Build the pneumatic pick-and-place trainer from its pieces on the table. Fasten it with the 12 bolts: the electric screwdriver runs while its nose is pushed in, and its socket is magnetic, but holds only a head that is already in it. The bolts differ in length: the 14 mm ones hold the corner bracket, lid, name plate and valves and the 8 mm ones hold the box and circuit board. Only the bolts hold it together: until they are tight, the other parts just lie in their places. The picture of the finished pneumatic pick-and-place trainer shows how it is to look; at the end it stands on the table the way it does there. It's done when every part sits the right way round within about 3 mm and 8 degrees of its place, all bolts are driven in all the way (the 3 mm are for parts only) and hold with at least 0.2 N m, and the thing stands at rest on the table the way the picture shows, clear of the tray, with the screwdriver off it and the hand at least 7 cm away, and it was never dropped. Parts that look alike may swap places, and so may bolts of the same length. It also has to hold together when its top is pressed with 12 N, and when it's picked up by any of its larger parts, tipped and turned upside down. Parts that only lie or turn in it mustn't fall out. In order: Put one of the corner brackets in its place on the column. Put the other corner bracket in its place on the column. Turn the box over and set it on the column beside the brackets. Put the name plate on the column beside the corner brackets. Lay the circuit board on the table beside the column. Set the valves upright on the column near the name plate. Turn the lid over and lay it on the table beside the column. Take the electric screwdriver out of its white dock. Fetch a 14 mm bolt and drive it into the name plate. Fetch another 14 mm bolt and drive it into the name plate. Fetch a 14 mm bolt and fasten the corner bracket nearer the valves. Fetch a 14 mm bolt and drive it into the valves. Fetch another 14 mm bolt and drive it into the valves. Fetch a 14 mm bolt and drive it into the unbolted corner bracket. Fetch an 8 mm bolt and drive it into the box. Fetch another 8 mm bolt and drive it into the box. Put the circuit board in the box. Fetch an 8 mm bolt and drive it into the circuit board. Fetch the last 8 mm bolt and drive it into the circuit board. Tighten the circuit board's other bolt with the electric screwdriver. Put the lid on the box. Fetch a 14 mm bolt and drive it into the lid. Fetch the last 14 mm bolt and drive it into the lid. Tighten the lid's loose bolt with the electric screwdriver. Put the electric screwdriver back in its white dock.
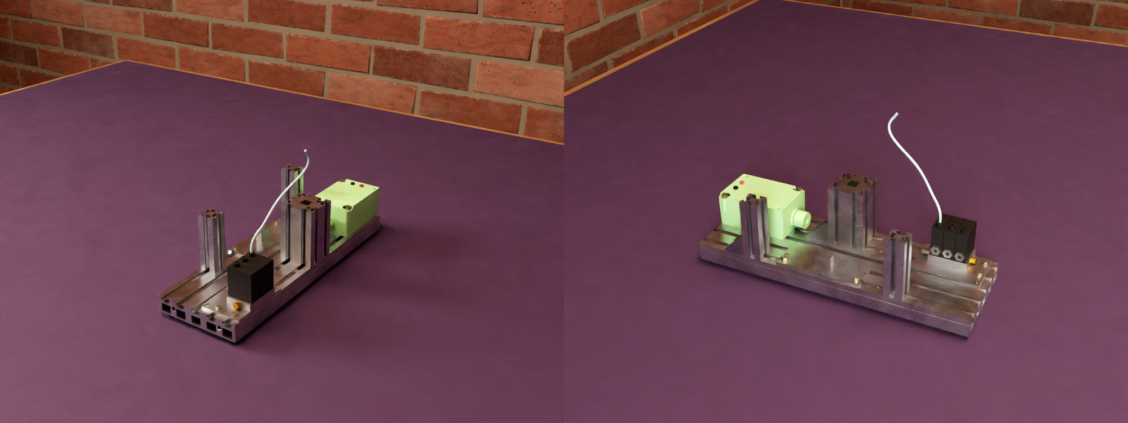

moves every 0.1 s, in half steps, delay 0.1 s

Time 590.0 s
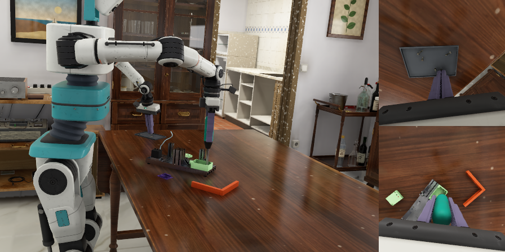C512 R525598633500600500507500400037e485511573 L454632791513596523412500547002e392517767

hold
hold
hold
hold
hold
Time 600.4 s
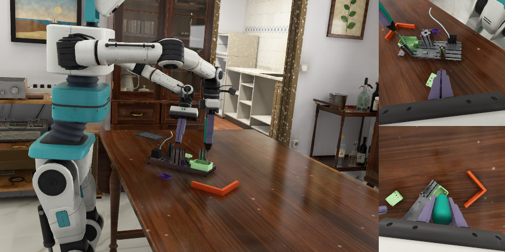C512 R525599634501600501508501400037e485513573 L494616689488579440402499518002e436538755

hold
hold
hold
R498510501
R498512501
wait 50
R500500500
R500484500
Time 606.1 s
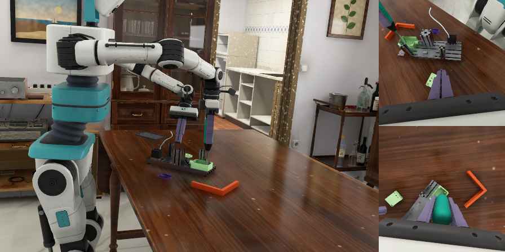C512 R525599634501600501507501400037e485513573 L494616689488579440402499518002e436538755

R495466504503502500500
R487444510506504501500
R474434522513506500500
R455440537523508500500 L500500500
R439456552531512501500
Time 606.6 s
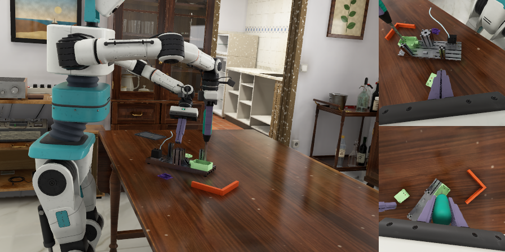C512 R523589637501600506505506400037e485507569 L494616689488579440402499518002e436538755

R429476562536514501500
R425492567540516500500
R424504568542516499500
R426506564540514497500e496510468
R429502559536514498500
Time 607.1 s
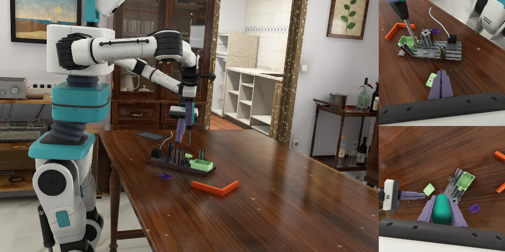C512 R504584653505592539492539408037e484507556 L494617689488579440402499518002e436538755

R441502555532512499500
R461514547522508499500
R478522537513504500500
R492520526
R501514514
